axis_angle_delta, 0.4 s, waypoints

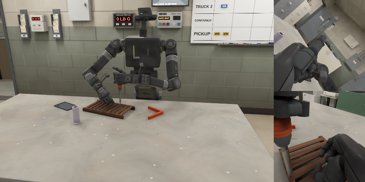R 551 -128 52, -5 57 -82, 91 37 20, 6, tips 17 32 106, 18 62 108, 6 43 74, -10 40 66, -21 39 60. L 461 -150 235, -42 -90 8, -90 41 -10, 0, tips 68 -94 80, 21 -39 70, 5 -32 60, -11 -31 60, -28 -41 71. Base. Camera 1976 270 618, -94 -16 -31, -16 99 -1

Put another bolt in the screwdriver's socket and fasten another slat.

right position: 0.0 0.0 0.0; gripper: 0.6; thumb: 0.0 0.0 0.0; index: -0.1 0.0 0.0; middle: 0.0 0.0 -0.1; ring: 0.0 0.0 0.0; little: 0.0 0.0 0.0
left position: 0.0 0.1 -0.6; rotation: 0.90 -0.42 0.15 0.3; thumb: -0.3 -0.1 0.0; index: 0.0 -0.2 -0.5; middle: 0.0 -0.4 -0.3; ring: 0.0 -0.3 -0.3; little: 0.0 -0.1 -0.2
base: 0.0 0.0 0.0
